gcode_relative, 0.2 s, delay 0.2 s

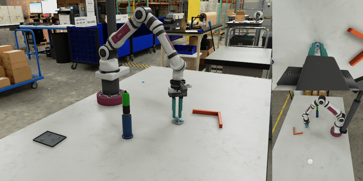R 425 -47 25, 4 -6 -100, 83 56 0, 17. Camera 748 -943 504, -49 80 -35, 86 51 -3

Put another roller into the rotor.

G91 G1 X1.2 Y-0.2 Z-0.2 A0.9 B0.8 C0.0 S0.0
